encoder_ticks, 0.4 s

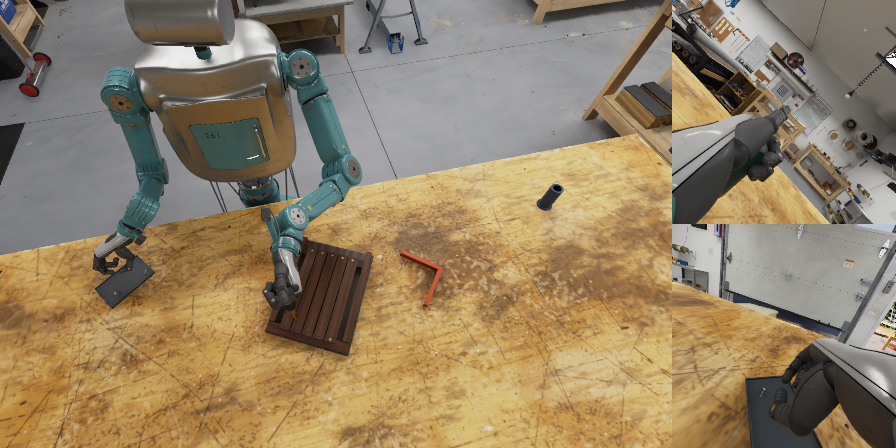R joints 8 12 -8 125 -38 -97 91, 456 -364 63, 46 -12 -88, 7 -98 17, 3, tips 18 34 106, 18 60 108, 6 44 74. L joints 55 18 -38 90 -13 -36 137, 724 88 323, 67 -74 2, -74 -67 -4, 0, tips 65 -95 80, 22 -33 67, 5 -29 63. Torso joints 254. Base. Camera 965 223 961, -54 6 -84, 14 99 -3
2134,2187,1957,3469,1619,946,3083,3,18,34,106,18,60,108,6,44,74,2676,2252,1616,3071,1896,1635,3608,0,65,-95,80,22,-33,67,5,-29,63,254,0,0,2048

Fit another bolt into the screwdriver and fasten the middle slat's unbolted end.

2118,2171,2002,3466,1669,800,2995,3,18,33,106,18,60,108,6,44,75,2613,2197,1719,2949,1701,1743,3697,0,65,-96,80,22,-36,62,5,-34,58,254,0,0,2048
